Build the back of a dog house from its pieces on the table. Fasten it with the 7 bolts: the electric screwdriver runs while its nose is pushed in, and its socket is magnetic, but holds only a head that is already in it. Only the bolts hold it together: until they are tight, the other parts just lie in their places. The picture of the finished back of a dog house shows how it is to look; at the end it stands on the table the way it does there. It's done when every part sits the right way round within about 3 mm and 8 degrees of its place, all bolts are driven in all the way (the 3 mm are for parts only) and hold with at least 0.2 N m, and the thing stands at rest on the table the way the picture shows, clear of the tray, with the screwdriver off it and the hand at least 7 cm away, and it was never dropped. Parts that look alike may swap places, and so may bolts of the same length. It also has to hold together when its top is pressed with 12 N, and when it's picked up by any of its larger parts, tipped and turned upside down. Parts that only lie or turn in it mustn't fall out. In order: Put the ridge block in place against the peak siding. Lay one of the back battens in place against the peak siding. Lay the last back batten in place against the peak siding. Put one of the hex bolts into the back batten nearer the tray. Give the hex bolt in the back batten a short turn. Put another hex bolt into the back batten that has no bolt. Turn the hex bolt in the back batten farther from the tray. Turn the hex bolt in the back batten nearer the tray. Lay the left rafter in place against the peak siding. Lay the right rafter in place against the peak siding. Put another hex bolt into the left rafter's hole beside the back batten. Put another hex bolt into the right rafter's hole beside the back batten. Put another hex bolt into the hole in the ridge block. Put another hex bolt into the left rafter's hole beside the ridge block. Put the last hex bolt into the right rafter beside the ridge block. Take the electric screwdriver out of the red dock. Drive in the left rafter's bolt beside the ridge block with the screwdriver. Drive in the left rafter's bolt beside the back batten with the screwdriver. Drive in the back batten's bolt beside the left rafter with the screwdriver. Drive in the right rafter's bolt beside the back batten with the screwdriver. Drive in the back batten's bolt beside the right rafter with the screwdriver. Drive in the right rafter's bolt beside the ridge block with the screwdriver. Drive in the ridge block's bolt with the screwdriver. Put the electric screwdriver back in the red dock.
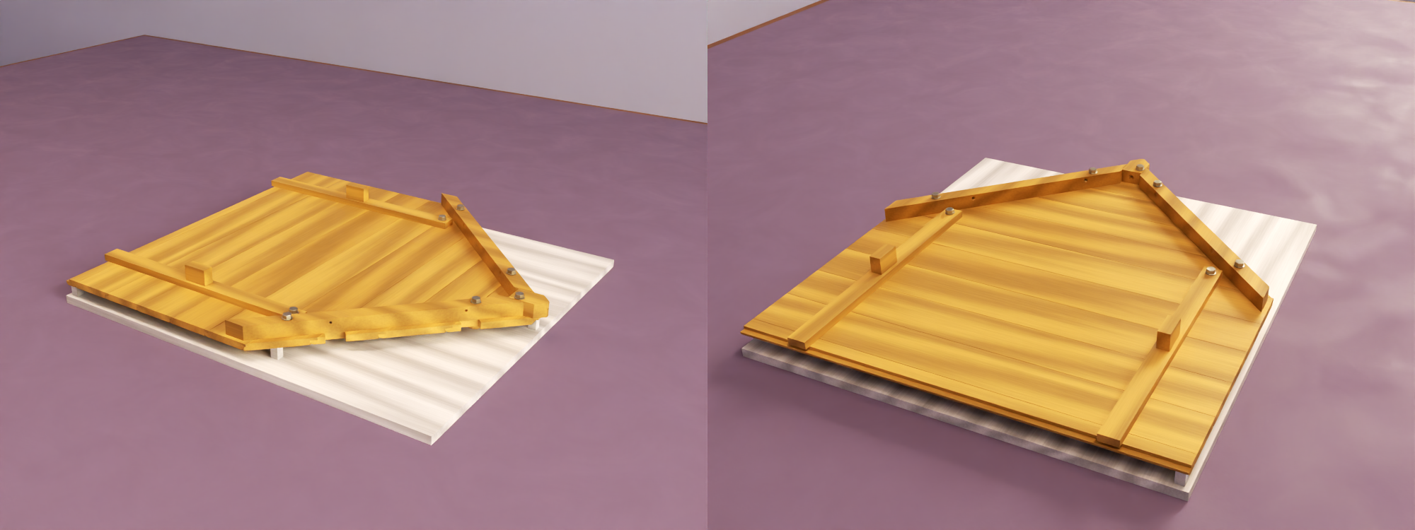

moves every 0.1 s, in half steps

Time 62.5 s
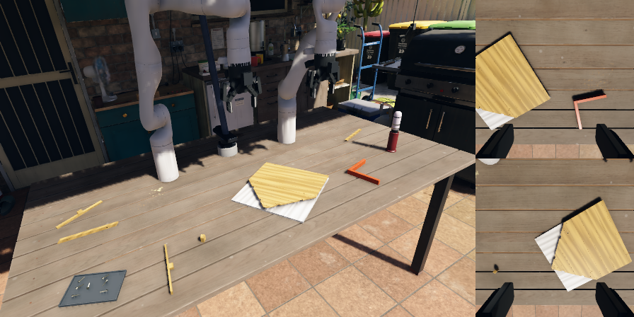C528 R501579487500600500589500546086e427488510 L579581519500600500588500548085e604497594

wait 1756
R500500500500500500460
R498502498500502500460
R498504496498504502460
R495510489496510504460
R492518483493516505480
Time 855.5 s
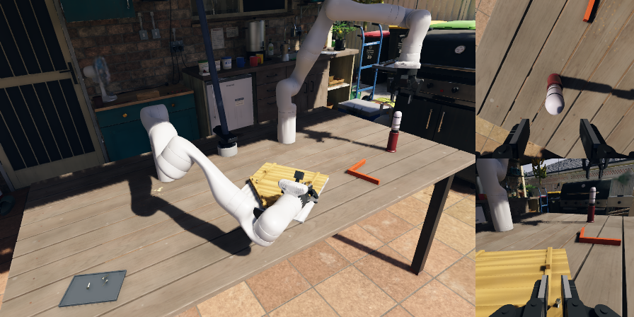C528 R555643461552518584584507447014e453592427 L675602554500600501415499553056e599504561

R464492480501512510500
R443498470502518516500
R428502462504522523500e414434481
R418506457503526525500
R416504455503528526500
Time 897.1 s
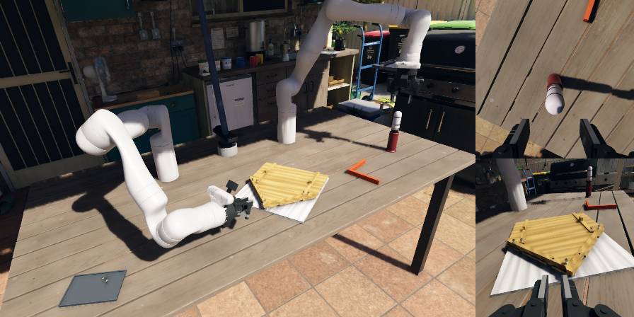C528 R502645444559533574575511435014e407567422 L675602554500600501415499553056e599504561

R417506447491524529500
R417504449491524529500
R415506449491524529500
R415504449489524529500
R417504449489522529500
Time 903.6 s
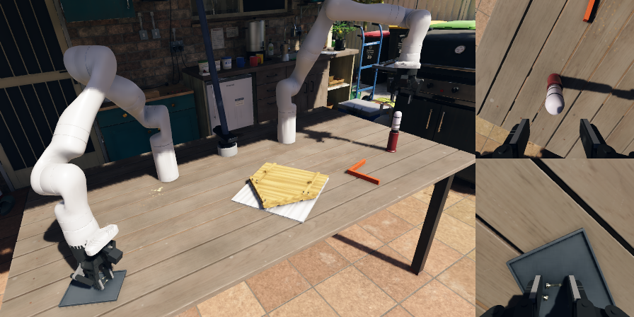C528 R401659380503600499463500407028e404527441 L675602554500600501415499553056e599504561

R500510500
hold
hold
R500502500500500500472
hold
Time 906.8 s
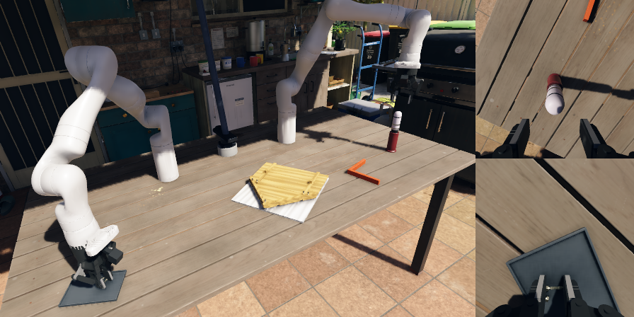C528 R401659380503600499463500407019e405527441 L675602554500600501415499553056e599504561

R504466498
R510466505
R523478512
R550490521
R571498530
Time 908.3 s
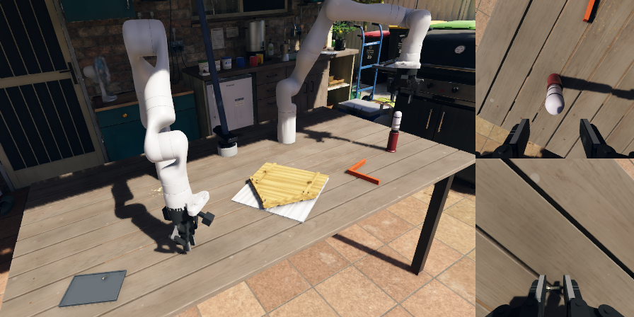C528 R458654405503600498463500407019e438514457 L675602554500600501415499553056e599504561

R560506526
R539512516
R517518508
R508522503e513510493
R502520502
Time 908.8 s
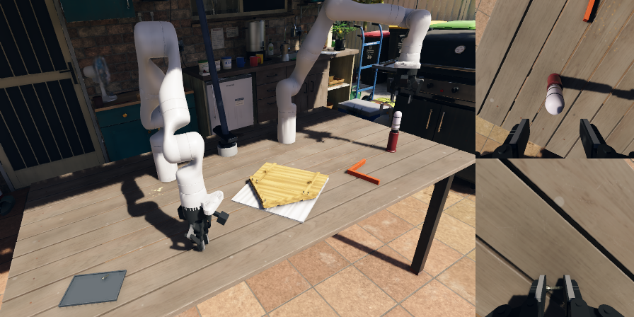C528 R466658408503600499463500407019e445516458 L675602554500600501415499553056e599504561

R500518500
R498512500
hold
R500500500
hold
R500500500
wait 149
R500500500500500500515
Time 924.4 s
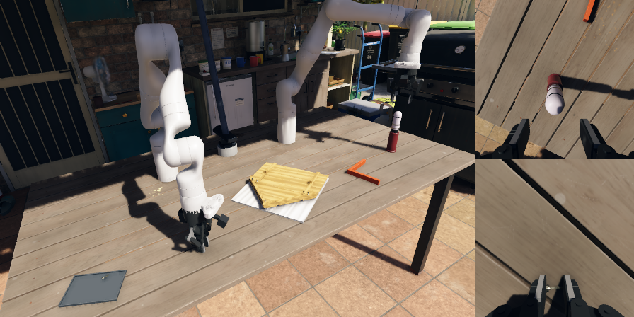C528 R465661409503600499463500407019e445517457 L675602554500600501415499553056e599504561

R500500500500500500508
hold
hold
hold
R500496500
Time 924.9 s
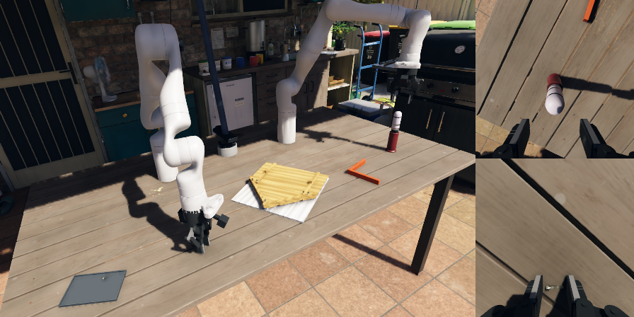C528 R465661409503600499463500407028e445517457 L675602554500600501415499553056e599504561

R500490500
R500478498
R500468500500502500500
R500472500498506502500
R500482500496510502487
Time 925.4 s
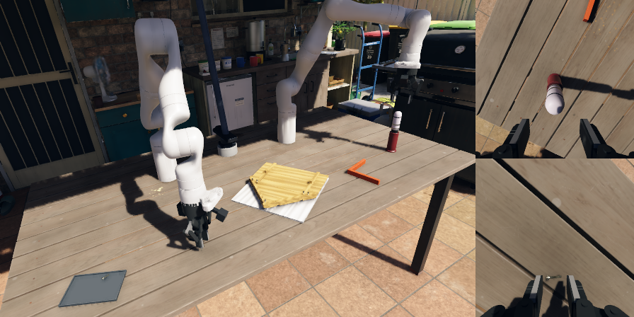C528 R465655408502600497460498408028e445514460 L675602554500600501415499553056e599504561

R500492502494518503500
R500496500490526503500
R502500502486530502500
R500500502483534504500
R502500502483536504500
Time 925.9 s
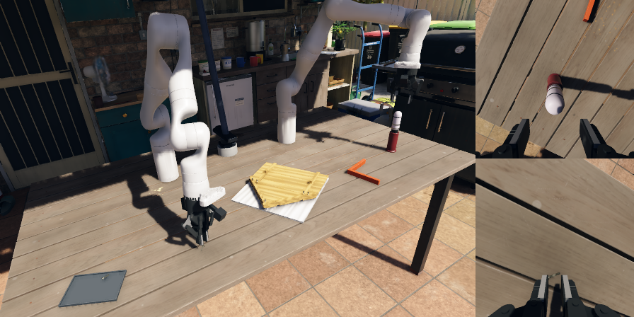C528 R465654409498599486438488423015e452512468 L675602554500600501415499553056e599504561

R500498502484536502500
R498498502482536500500
R500498504482534500500
R502500504482534500500
R500500502482534498500
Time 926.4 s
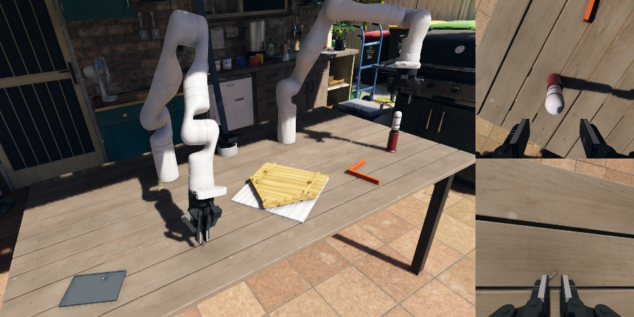C528 R464653409491596472416478450015e464512478 L675602554500600501415499553056e599504561

R500500502480534498500
R498500502480534498500
R502500504480532496500
R498498502479532494500
R502498504479532494500
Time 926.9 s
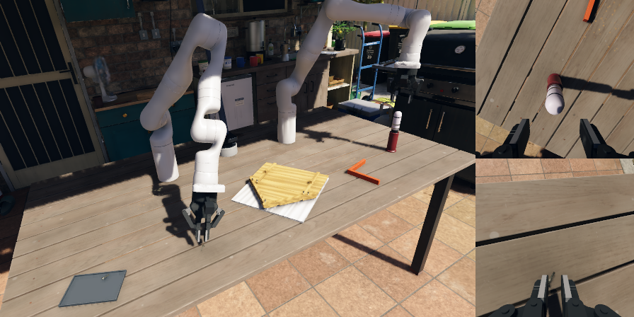C528 R463652410485590459404477483015e477516490 L675602554500600501415499553056e599504561

R500500502479532494500
R500500502479532492500
R498500502477532491500
R502500502477530489500
R502500502477528489500
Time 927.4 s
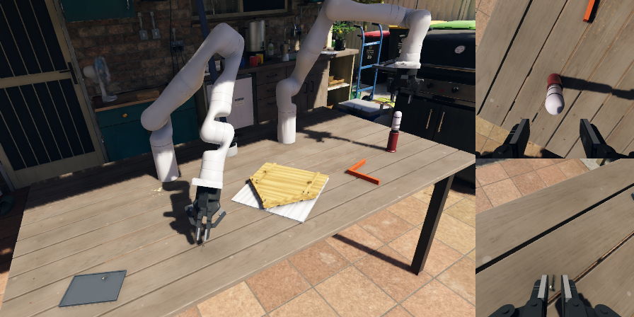C528 R463652411480583448402484513015e491525503 L675602554500600501415499553056e599504561

R498498502477528489500
R500500504477526488500
R500500502481524490500
R500502502485518492500
R502508500488510495500
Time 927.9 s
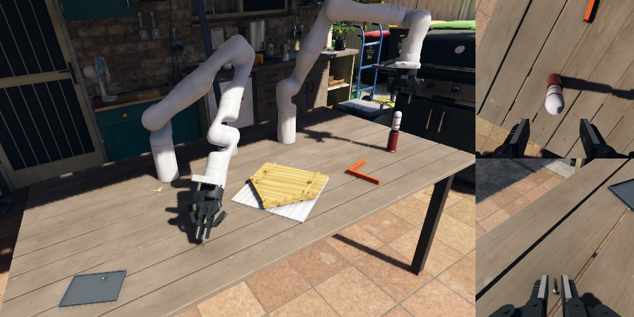C528 R462651412475574438407500537015e501535514 L675602554500600501415499553056e599504561

R498516500494506497500
R502518500
R500516500
R500510500
R500506500
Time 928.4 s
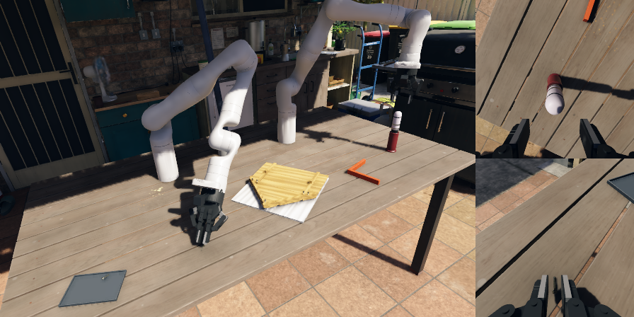C528 R462655412474573437408501539015e503539514 L675602554500600501415499553056e599504561

hold
hold
hold
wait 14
R500502500500498500500
R500506500
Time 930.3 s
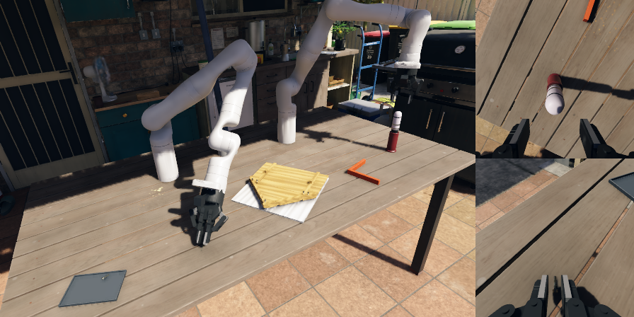C528 R462656412475573437407501538015e503539513 L675602554500600501415499553056e599504561

R498508500500498500500
R500510500500498500500
R500510500500498500500
R500510500
hold
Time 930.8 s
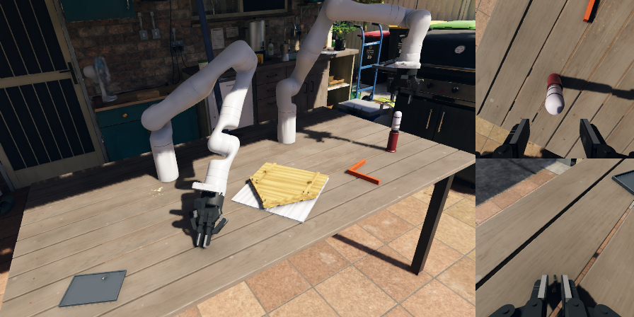C528 R462658412476573436407501537015e503539510 L675602554500600501415499553056e599504561

R500502500
hold
R500500500500500500492
hold
hold
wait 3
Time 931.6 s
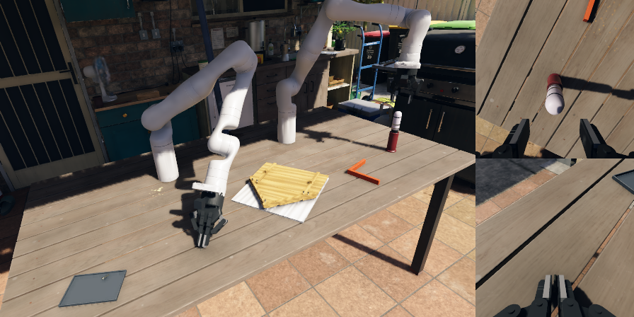C528 R462658412476573436407501537007e503539510 L675602554500600501415499553056e599504561

R500500500500500500497
R500500500500500500505
hold
hold
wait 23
R500494500
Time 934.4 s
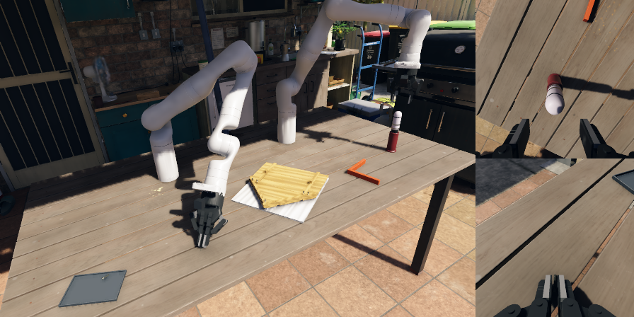C528 R462658412476573436407501537006e503539510 L675602554500600501415499553056e599504561

R500486500
R502474500
R502466502502500498500
R505470507505504494500
R511480513507508491500
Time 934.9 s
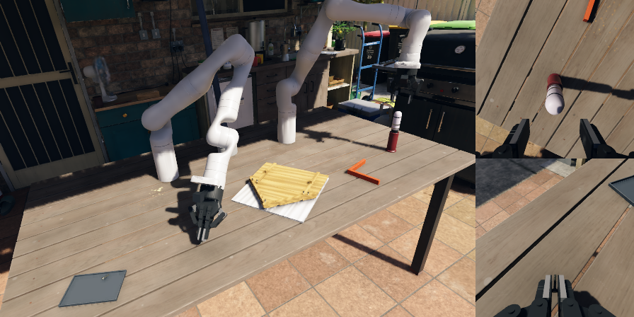C528 R462652412477575438407502538006e500534513 L675602554500600501415499553056e599504561

R522490522512510485500
R529492531516514480500
R532496536521516476500
R536496538523516474500
R536496538523516474500e463460486
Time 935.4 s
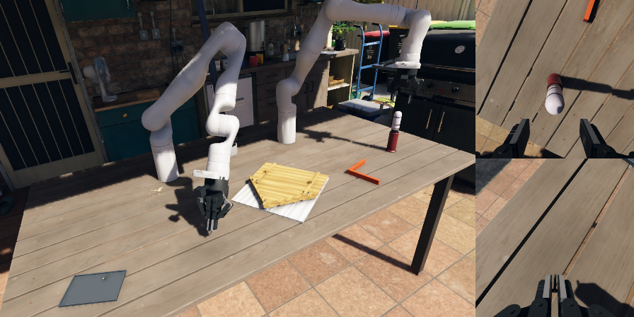C528 R470651421485587453414512550006e492524513 L675602554500600501415499553056e599504561

R538494538523518474500
R538496538523518474500
R536496538523518472500
R536494538523516472500
R538492538523516472500
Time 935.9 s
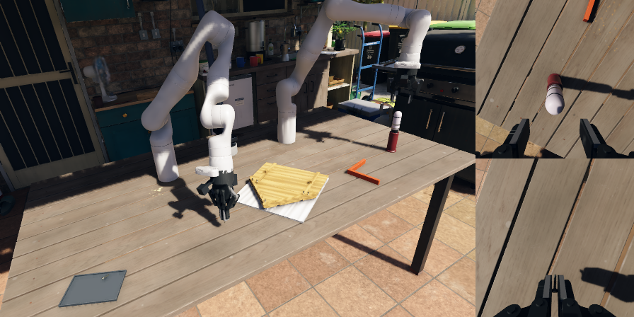C528 R480650432501596473428520566006e482514508 L675602554500600501415499553056e599504561

R538494538523518472500
R536494538523518472500
R536494540523516474500
R536494540523516474500
R536494540523518472500
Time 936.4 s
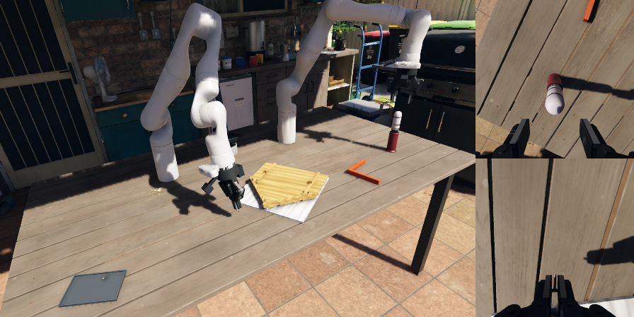C528 R490649443522597491445520581006e472508500 L675602554500600501415499553056e599504561

R536492538523518472500
R538492540523516472500
R538494540523516472500e483500468
R536492538523518472500
R534494538523518474500
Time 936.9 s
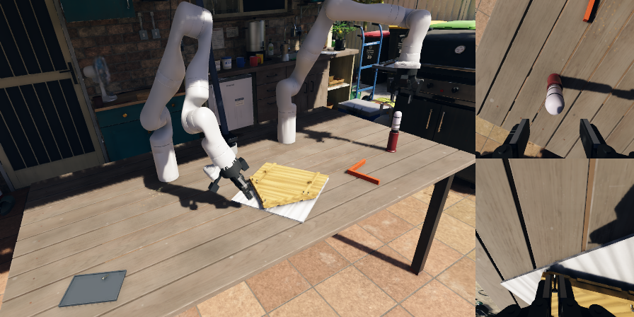C528 R501647455545589506463513592006e466507492 L675602554500600501415499553056e599504561

R534494536521516474500
R531496533519514476500
R524502525516512482500
R516510520511508487500
R507518511507506493500
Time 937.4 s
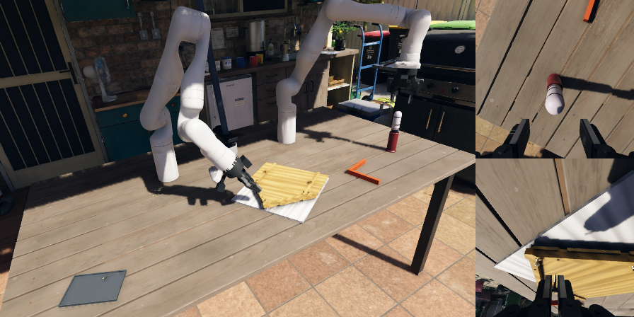C528 R509646463562578512476504597006e466510484 L675602554500600501415499553056e599504561

R504522504
R502520500500500498500
R500516502
R498510500
hold
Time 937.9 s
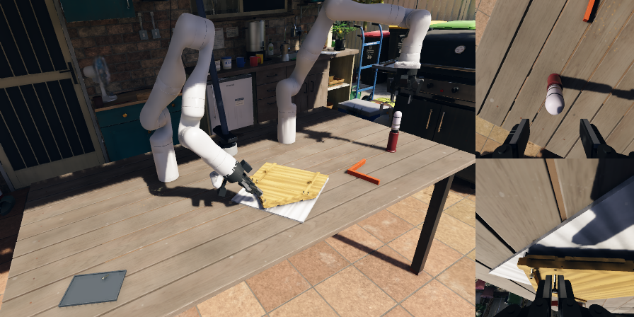C528 R510651463563576512477503597006e469515480 L675602554500600501415499553056e599504561

R500502500
hold
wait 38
R500502500
R500504500
R500506500
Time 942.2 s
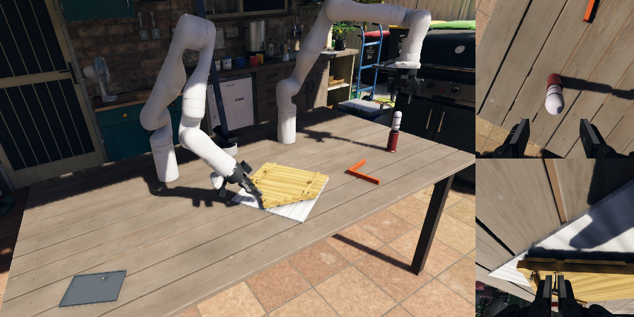C528 R510652463563577512477503597006e469515479 L675602554500600501415499553056e599504561

R500506498
R500506498
R500504500
R500504500
R500504502
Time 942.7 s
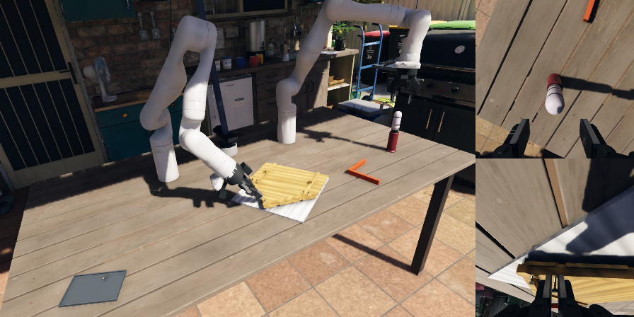C528 R510653463563577512478503597006e470516478 L675602554500600501415499553056e599504561

hold
R500502500
hold
R500500500
hold
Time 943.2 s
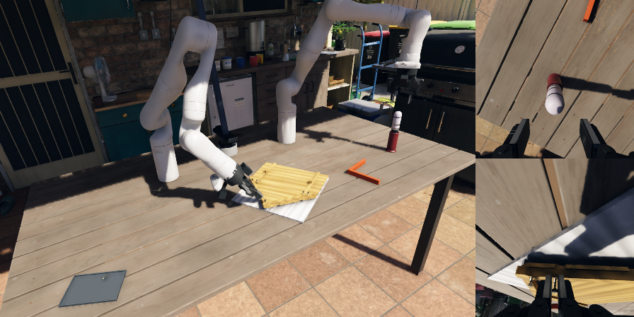C528 R510653463563577512478503597006e470517478 L675602554500600501415499553056e599504561

hold
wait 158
R500500500500500500515
R500500500500500500508
hold
hold
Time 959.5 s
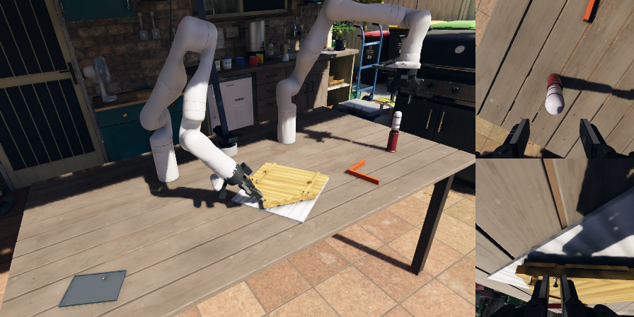C528 R510653463563577512477503597015e470517478 L675602554500600501415499553056e599504561

hold
R500494500
R500488500
R500476500
R496470498
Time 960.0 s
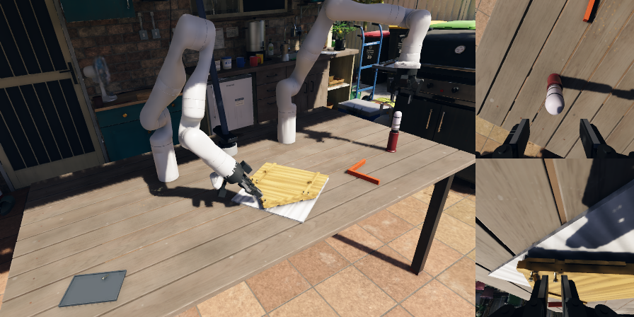C528 R509651463563577512478503597015e469514480 L675602554500600501415499553056e599504561

R485476488500498502500
R468488477497494506500
R446498462495492508500e483496486
R429502452495490510500
R413506444495488513500
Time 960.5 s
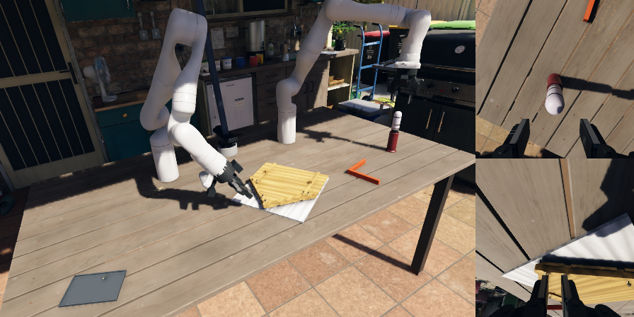C528 R498648456558580513472505596015e463511478 L675602554500600501415499553056e599504561

R410504440495486513500
R410504440495486513500
R410508440495486513500e487514466
R410508440495484513500
R408508440493484513500
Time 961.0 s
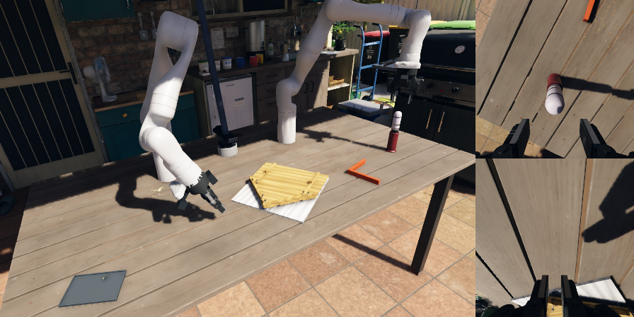C528 R476649441548587515461506592015e457514469 L675602554500600501415499553056e599504561

R410506440493486513500
R410506442493486513500
R408506442493486513500e486520464
R408506438493486513500
R410506438495486513500
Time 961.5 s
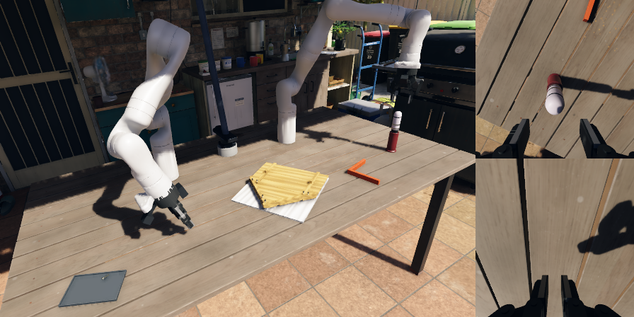C528 R449650423534593514447507584015e452518459 L675602554500600501415499553056e599504561

R408506438492488515500
R410506438493488513500
R410504438493486513500
R410504438493486513500e480530464
R410504438493486513500
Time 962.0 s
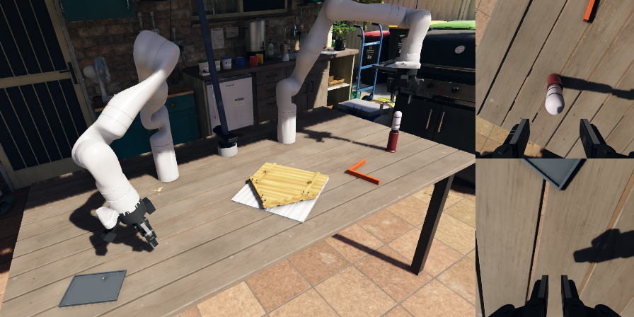C528 R424651406520597511436505576015e445525449 L675602554500600501415499553056e599504561

R410506440493486513500
R410504440493488513500
R414506443493488513500
R419506445493488513500
R432508455493490511500e480528476
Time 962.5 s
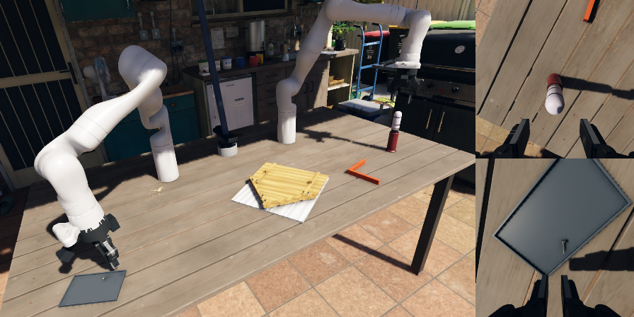C528 R402652391509599507427502568015e436533440 L675602554500600501415499553056e599504561

R451508465495492508500
R474514481
R487518493498498502500
R498518498
R500512498
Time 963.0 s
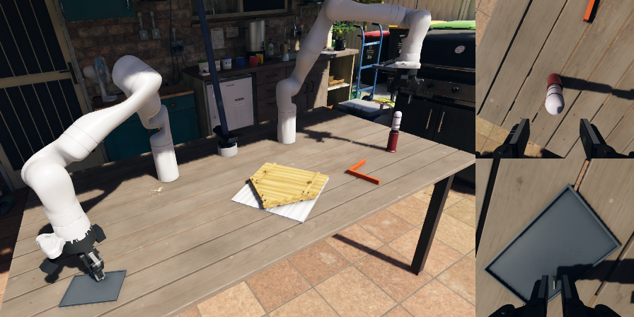C528 R393655385504600505424500564015e433537436 L675602554500600501415499553056e599504561

R500508500
R500504500
hold
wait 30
R500502500
R500504500
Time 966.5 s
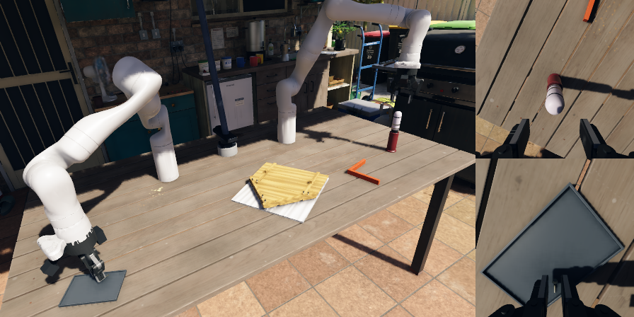C528 R393657385504600504424500565015e434538436 L675602554500600501415499553056e599504561

R500510500500498502500
R500512500
R502512500500498500500
R500508500
R498506500
